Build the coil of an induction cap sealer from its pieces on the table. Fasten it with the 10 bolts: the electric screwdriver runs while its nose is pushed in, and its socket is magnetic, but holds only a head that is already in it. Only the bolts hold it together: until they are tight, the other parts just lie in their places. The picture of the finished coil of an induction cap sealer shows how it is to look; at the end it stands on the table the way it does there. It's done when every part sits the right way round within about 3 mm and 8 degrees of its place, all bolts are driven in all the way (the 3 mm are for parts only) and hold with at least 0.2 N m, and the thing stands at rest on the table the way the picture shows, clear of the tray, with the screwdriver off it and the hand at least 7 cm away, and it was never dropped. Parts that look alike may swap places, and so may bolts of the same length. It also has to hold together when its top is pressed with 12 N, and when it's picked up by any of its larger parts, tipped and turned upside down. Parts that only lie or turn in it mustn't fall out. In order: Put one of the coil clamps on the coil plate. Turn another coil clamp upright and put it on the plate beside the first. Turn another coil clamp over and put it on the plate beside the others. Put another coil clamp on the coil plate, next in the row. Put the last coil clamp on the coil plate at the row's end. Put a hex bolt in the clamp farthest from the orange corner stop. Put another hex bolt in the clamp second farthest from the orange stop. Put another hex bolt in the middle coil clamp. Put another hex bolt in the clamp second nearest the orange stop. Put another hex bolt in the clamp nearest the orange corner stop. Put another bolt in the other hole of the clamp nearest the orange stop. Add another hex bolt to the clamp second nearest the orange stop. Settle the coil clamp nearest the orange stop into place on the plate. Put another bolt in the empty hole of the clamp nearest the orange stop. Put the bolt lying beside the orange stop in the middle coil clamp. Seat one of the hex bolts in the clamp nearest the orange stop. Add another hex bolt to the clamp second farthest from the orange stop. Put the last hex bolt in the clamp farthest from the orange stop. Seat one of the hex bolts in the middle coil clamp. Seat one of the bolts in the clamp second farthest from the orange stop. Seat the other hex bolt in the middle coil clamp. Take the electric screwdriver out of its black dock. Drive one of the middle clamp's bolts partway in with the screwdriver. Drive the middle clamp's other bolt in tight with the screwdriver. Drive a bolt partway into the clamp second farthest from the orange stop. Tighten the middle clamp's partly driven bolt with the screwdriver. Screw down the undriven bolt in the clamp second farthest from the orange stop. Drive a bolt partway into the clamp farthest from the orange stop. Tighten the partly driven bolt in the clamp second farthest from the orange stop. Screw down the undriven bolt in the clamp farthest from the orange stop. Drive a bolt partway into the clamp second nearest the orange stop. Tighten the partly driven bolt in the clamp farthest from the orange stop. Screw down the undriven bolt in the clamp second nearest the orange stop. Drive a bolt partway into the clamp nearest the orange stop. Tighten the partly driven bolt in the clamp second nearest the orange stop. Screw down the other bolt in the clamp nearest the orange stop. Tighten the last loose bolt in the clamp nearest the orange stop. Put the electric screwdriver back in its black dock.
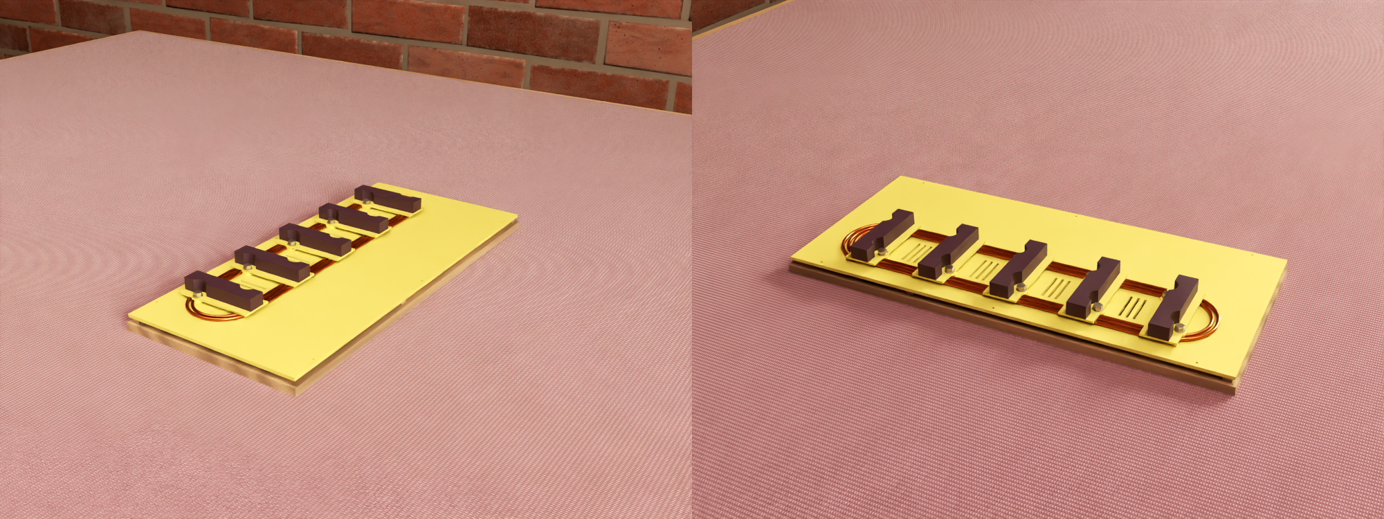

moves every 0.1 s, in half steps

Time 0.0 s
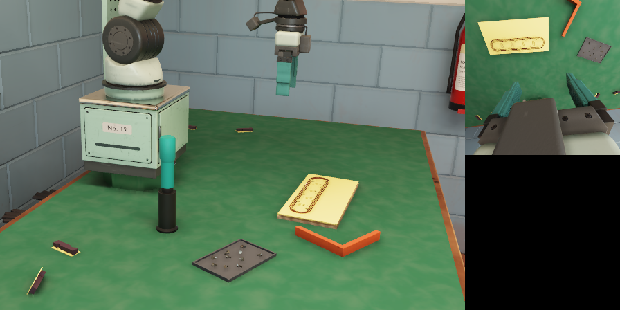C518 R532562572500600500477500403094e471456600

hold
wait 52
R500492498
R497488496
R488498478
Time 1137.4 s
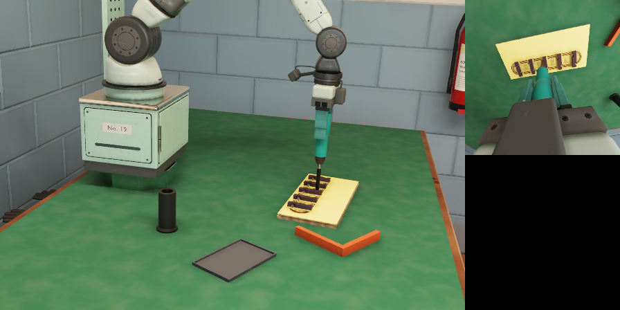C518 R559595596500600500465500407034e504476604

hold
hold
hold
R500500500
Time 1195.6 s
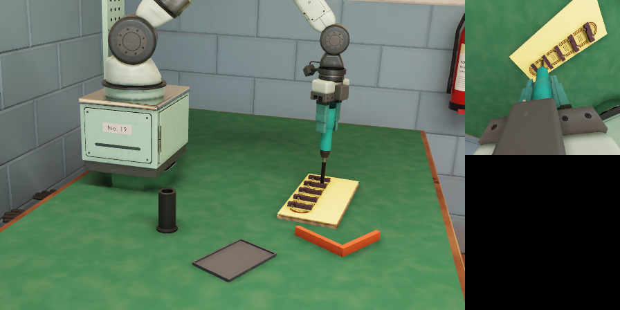C518 R563594610500600500427500432034e506478618

R500500502
hold
hold
hold
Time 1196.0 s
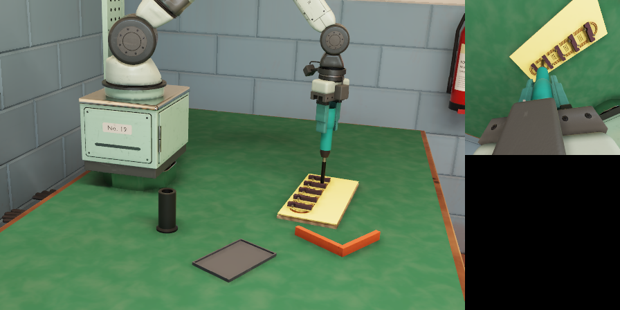C518 R564594610500600500427500432034e506478618

hold
hold
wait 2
R502500502
hold
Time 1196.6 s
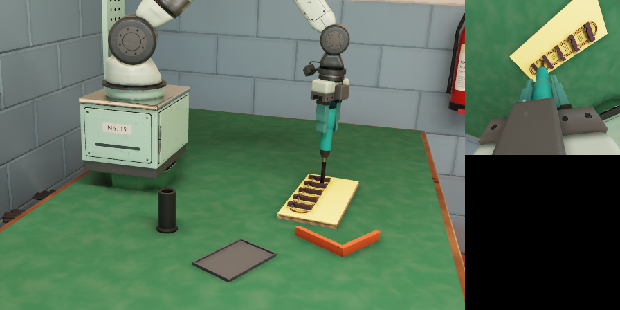C518 R564594610500600500427500432034e506478618

hold
R500498500
hold
hold
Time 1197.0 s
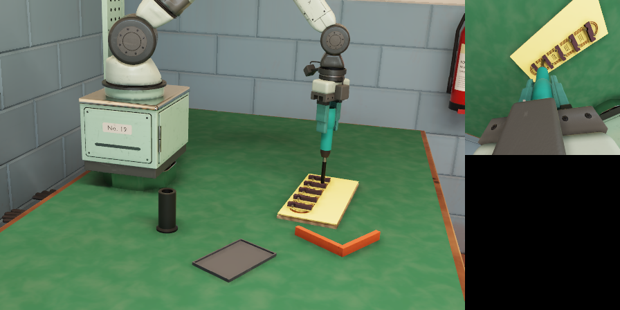C518 R564595610500600500427500432034e506478618

hold
hold
hold
R500496500
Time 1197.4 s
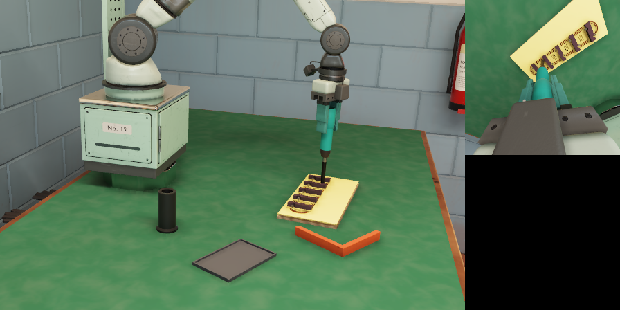C518 R564595610500600500427500432034e506478618

R500494500
R500494500
R500494500
R500494500
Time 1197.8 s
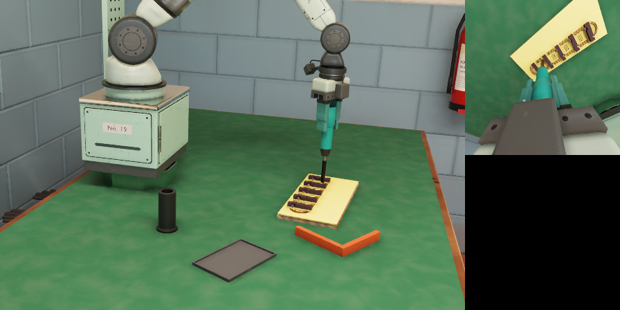C518 R564594610500600500427500432034e506478618

R500494500
hold
R500496500
R500494500
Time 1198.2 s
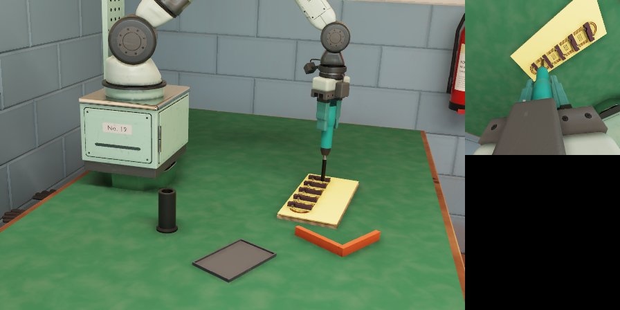C518 R564593610500600500427500432034e506478618

hold
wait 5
R502498498
R501498494
R502500487
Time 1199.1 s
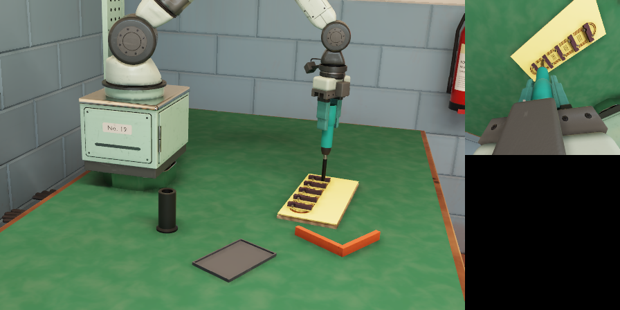C518 R564593610500600500427500432034e505477618

R505500483
R505498485
R504498489
R502498491
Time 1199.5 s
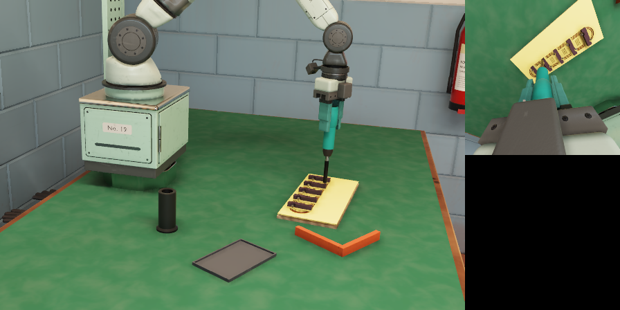C518 R565593606500600500427500432034e506478616

hold
hold
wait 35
R497498505
R494498509
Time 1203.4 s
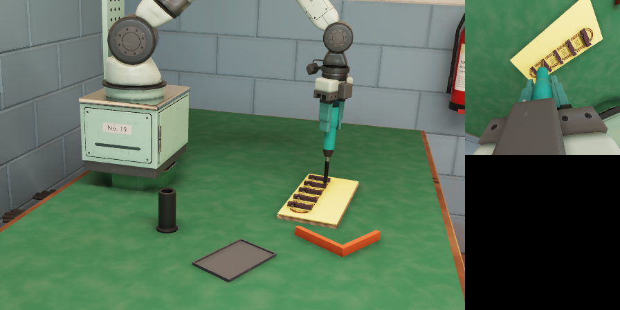C518 R565593606500600500427500432034e506478616

R494498513
R492498514
R494498509
hold
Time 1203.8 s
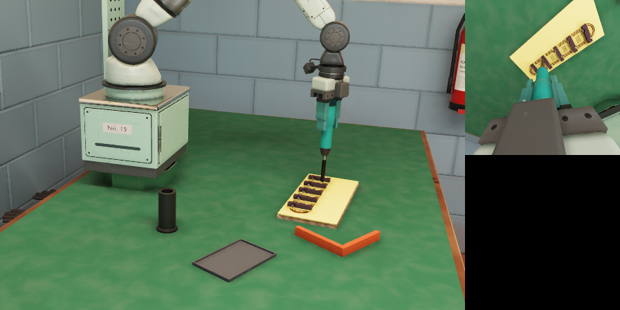C518 R563593609500600500427500432034e505477618

hold
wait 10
R502500502
R502500502498500502500
R500502502
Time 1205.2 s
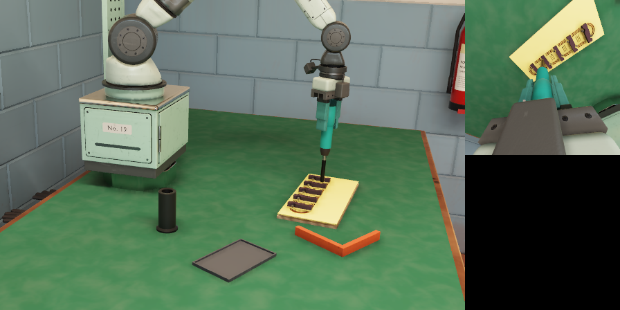C518 R563593609499600499427499432034e506478618

R500502500
R500502500
R500502500
hold
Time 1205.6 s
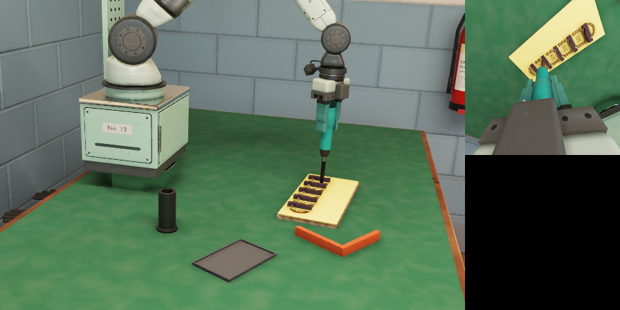C518 R563594609499600499427499432034e506478618

hold
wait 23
R498498502498500498500
hold
hold
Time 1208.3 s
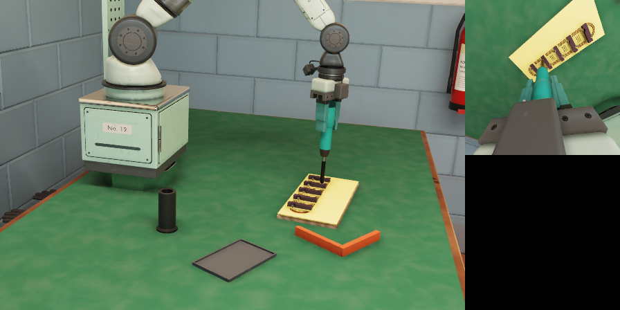C518 R563594609500600498427499432034e506478619

hold
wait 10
R500500500
R500502500
hold
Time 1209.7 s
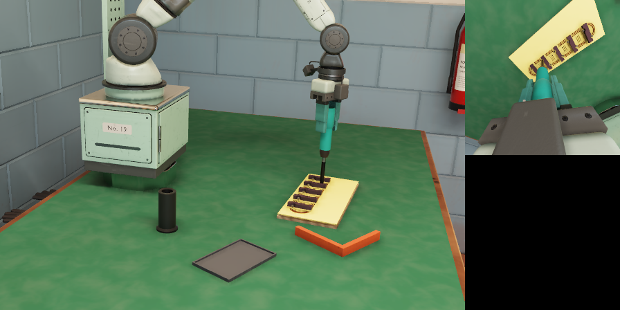C518 R563594609500600498427499432034e506478619

R500500500
hold
R500500500
hold
R500500500
hold
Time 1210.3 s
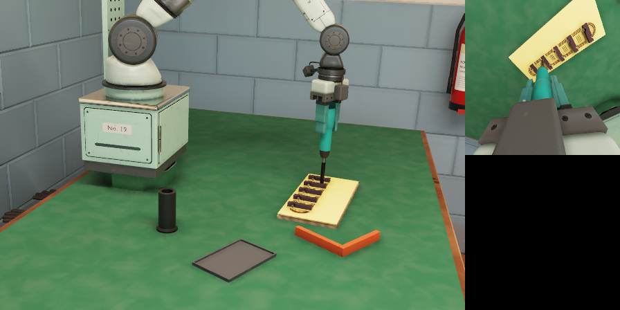C518 R563595610500600498427499432034e506478619

hold
hold
hold
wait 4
R500500498
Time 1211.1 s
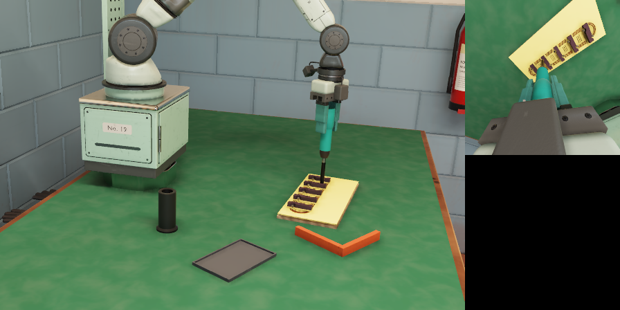C518 R563595610500600498427499432034e506478619

hold
hold
hold
hold
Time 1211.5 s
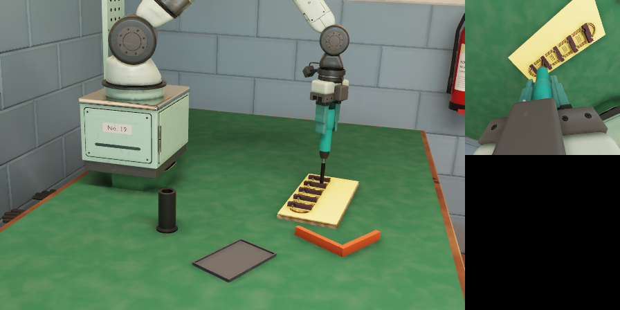C518 R563595609500600498427499432034e506478619

hold
hold
R500500500
R500504500
R500506500
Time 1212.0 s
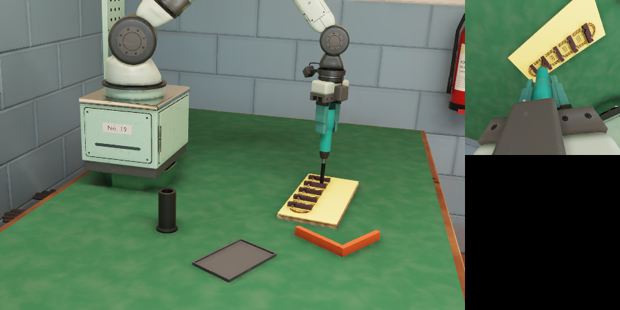C518 R563595609500600498427499432034e506478619

R500510500
hold
hold
hold
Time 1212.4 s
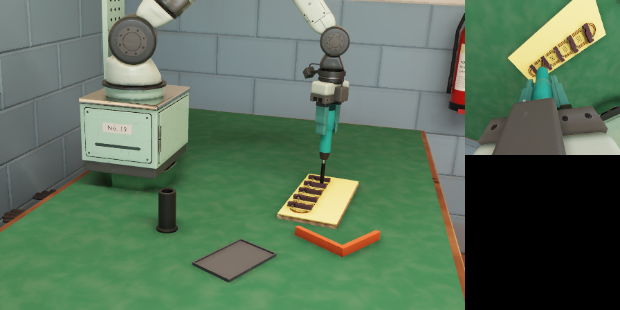C518 R563596609500600498427499432034e507479619

hold
R500508500
hold
hold
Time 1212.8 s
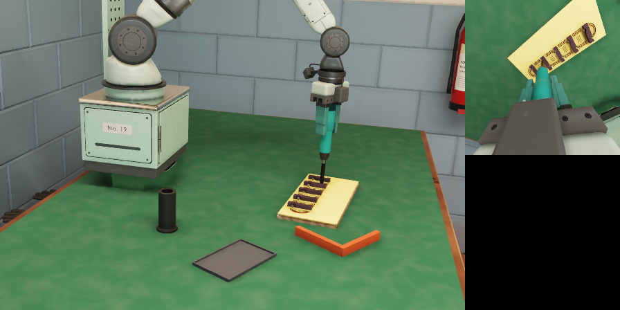C518 R563596609500600498427498432034e507479619

hold
R498508500
hold
hold
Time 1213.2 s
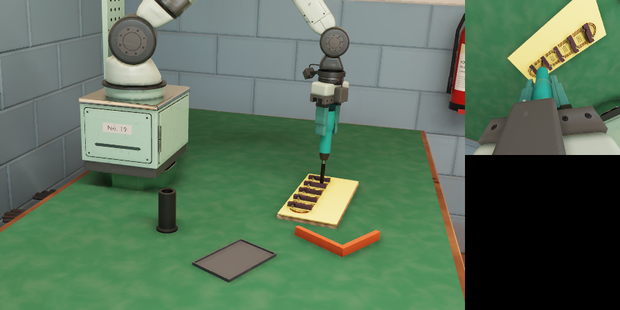C518 R563596609500600498427499432034e507479619

R500508500
R500504500
R500498500
R498498500
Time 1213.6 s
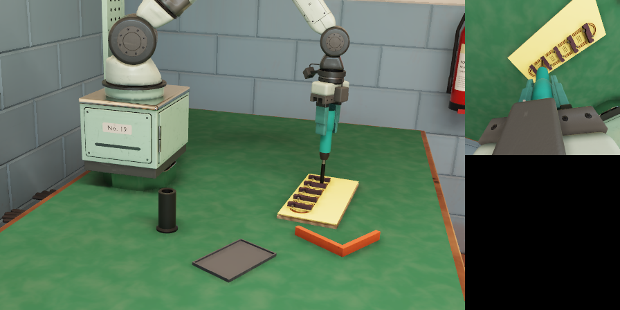C518 R563596609500600498427498432034e507479619

hold
hold
hold
hold
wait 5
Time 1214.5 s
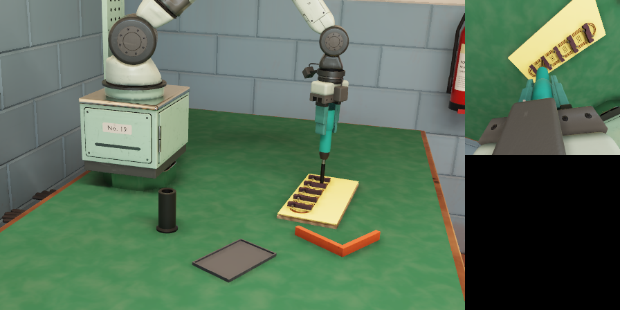C518 R563596609500600498427499432034e507479619

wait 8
R502502500
R503502504498500502500
R504502509494500503500
R505502515491500504500
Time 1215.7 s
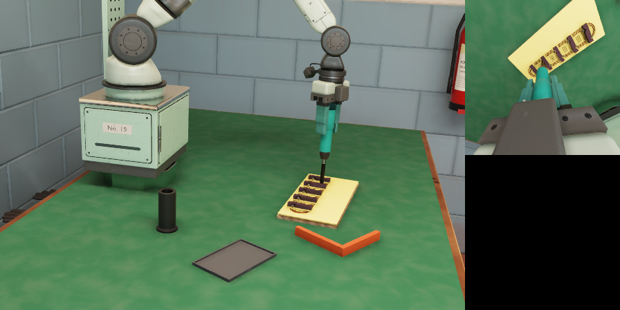C518 R563596610499600497427497432034e507479621

R505504517489500504500
R508504519487500505500
R508504521485500507500
R508504523485500507500
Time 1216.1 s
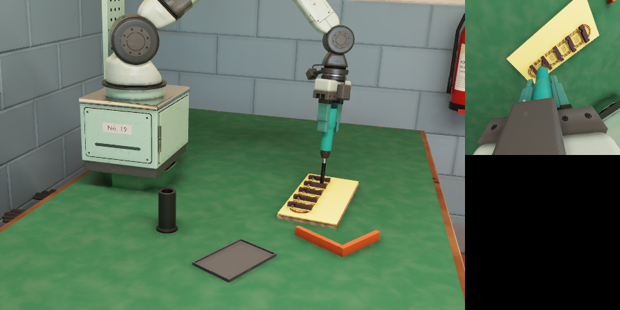C518 R565596614494599485427485433034e509483630

R508506523487500505500
R508506521487500505500
R508506521487500506500
R508508521487500506500
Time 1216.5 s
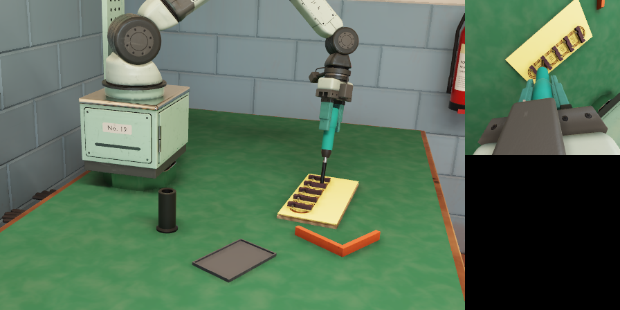C518 R567597619490596472428474436034e510489639

R506508521485500505500
R506508519487500505500
R505506517489500504500
R505504513491500504500
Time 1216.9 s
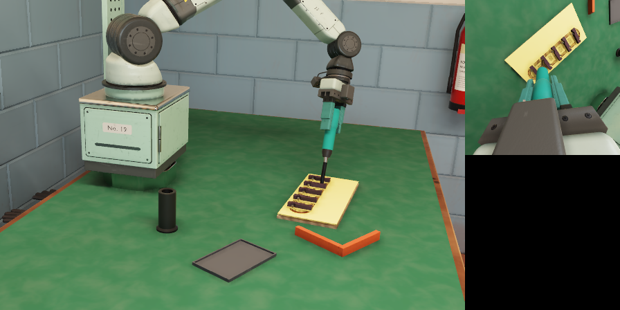C518 R568598623486591461429463439034e512495647

R504502509494500503500
R503500507496500503500
R503500506
R503496504
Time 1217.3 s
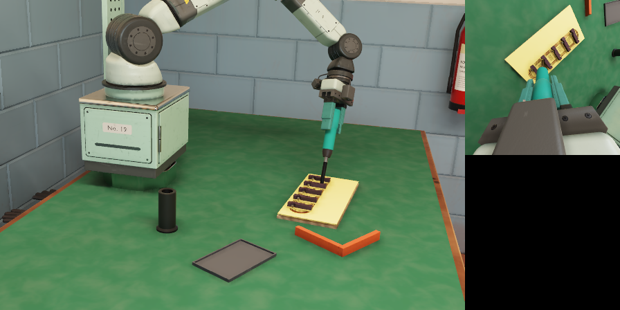C518 R569599624485589458430460441034e512498649

R502490502
R501484504
R498478498502500500500
R485472476511502496500
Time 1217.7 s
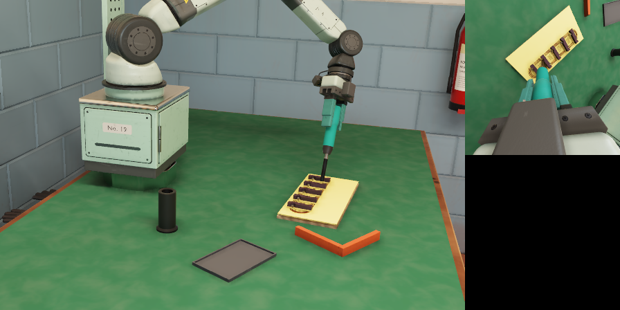C518 R569597625485590458430460440034e512496648

R472470450521502492500
R459474434528502489500
R454480429530502488500
R451484424530500488500
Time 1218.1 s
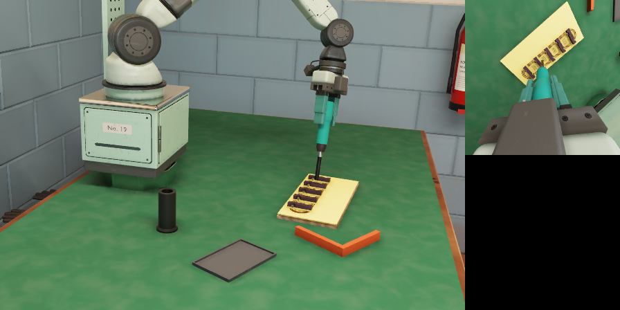C518 R561591611492597477427479435034e505480633

R452492426531498490500
R455500431527498491500
R460506438523500492500
R475510466513500495500
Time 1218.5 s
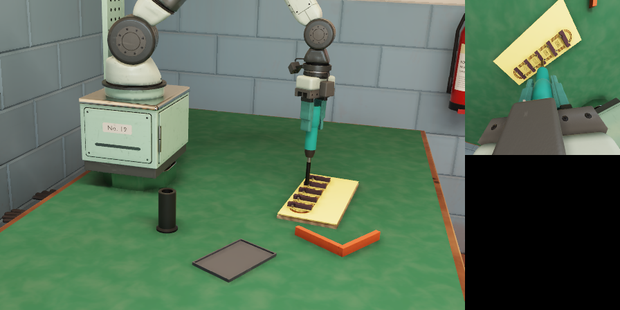C518 R551591597500600498427498432034e499471613

R490510488
R495506497
R498502498500500500500
R500498500
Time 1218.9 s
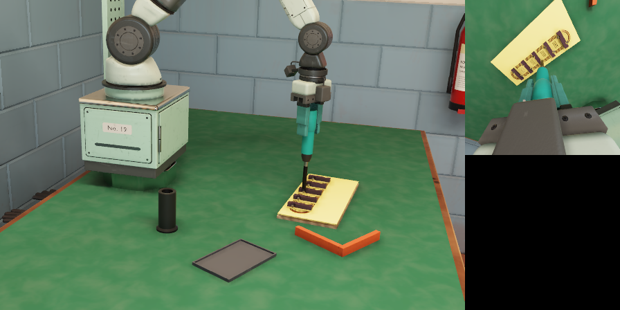C518 R550593595500600500427500432034e499472610

hold
hold
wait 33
R498500500
R498502502
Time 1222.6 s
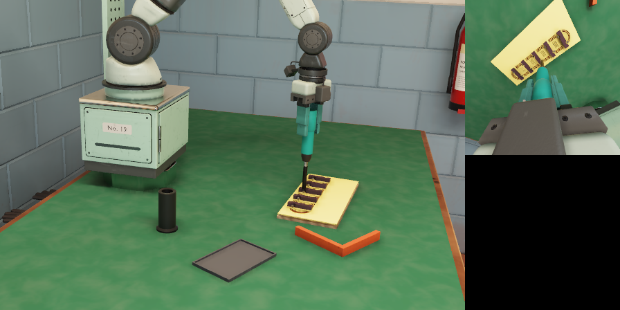C518 R549593595500600500427500432034e499471610

R500504502
R500506500
R500508500
R500508500498500500500
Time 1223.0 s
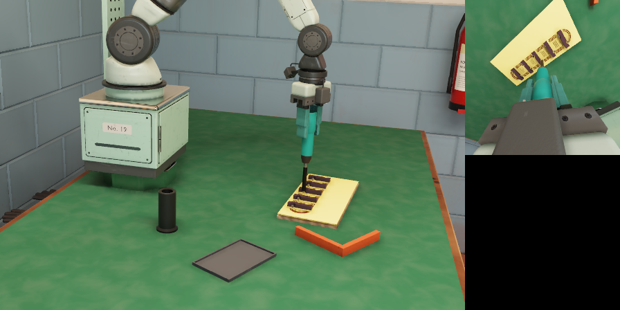C518 R550594595500600500427500432034e500472610

hold
hold
R498502500
R500504500
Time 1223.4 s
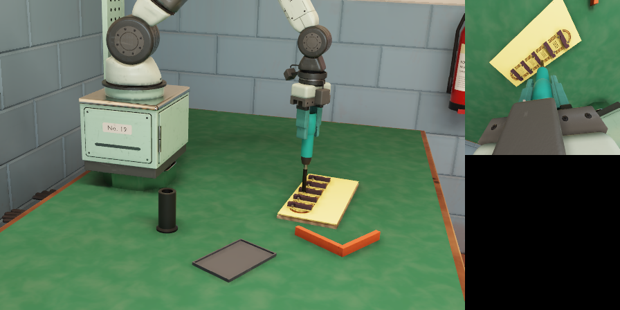C518 R549595595500600499427500432034e500473611

R500506500
hold
hold
R500504500
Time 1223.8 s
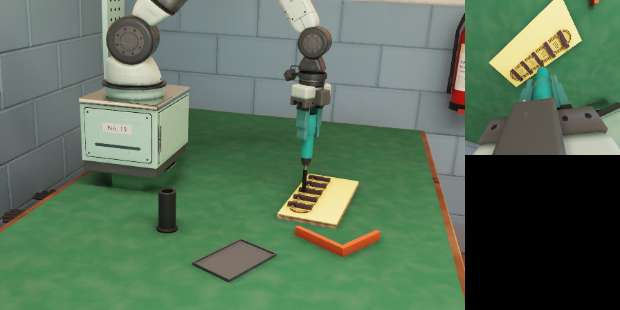C518 R550595595500600499427499432034e501473611

R500506500
hold
R498506500
hold
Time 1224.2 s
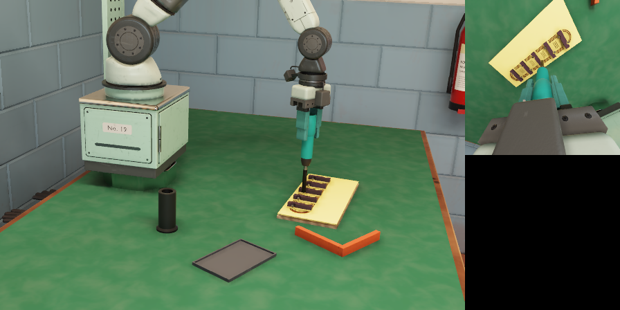C518 R550596595500600499427499432034e501473611

hold
R500506500
hold
hold
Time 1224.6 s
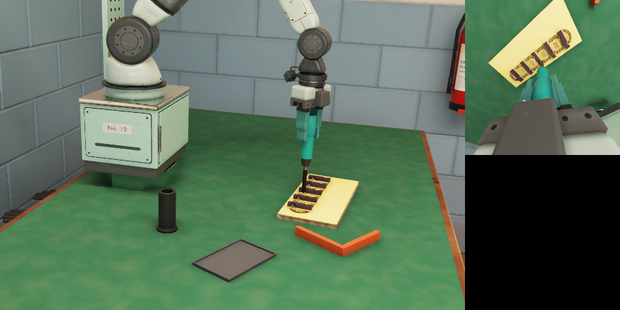C518 R550596595500600499427500432034e501473611

R498506500
hold
hold
R500506500
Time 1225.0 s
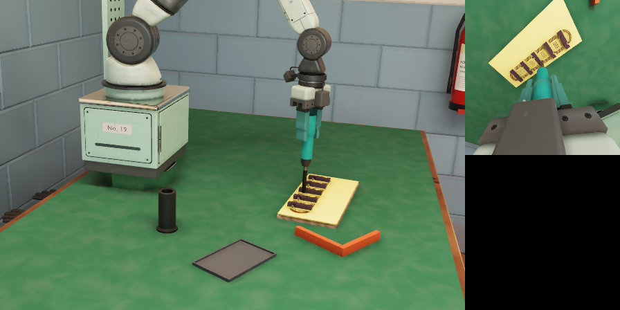C518 R550596595501600499427500432034e501473611

R500508500
hold
hold
hold
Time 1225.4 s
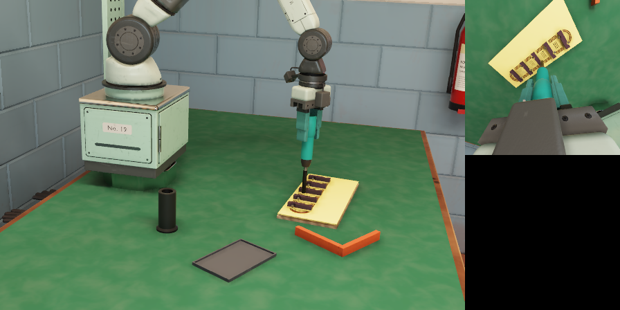C518 R550596595500600499427499432034e501473611

R498506500
hold
hold
hold
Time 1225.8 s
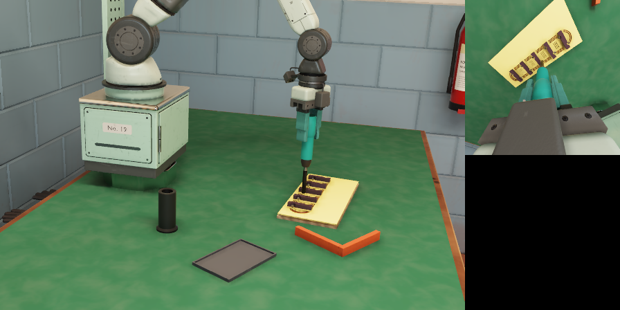C518 R550596595500600499427499432034e501473611

R498500500
R498498500
R500500500
hold
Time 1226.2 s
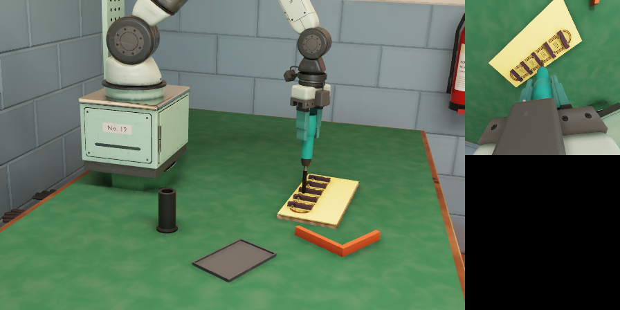C518 R550596595500600499427500432034e501473611

hold
R498502500
hold
hold
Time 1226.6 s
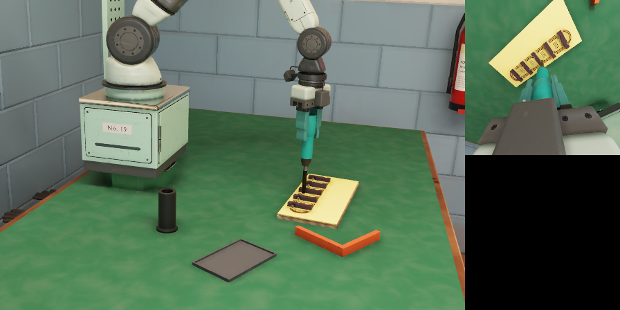C518 R549596595501600499427500432034e501473611

hold
hold
hold
hold
hold
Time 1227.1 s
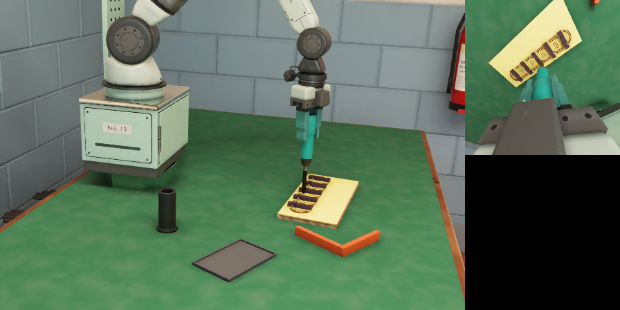C518 R549596595501600499427500432034e501473611

hold
hold
hold
hold
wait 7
